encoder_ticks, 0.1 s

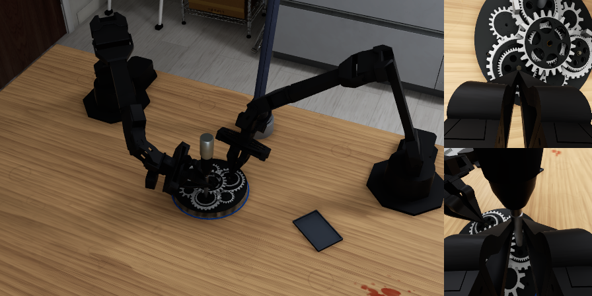R joints 42 30 92 70 54 78, 347 -4 89, -25 80 -55, 97 25 -9, 11. L joints 76 22 99 -26 47 -90, 241 24 43, 37 -17 -91, -5 -99 16, 0. Camera 1323 502 1231, -66 -31 -68, -41 91 -1
2524,2386,3098,2841,2667,2934,11,2908,2300,3171,1753,2579,1025,0

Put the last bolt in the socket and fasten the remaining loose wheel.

2512,2444,2992,2773,2796,2932,0,2908,2300,3171,1753,2579,1025,0
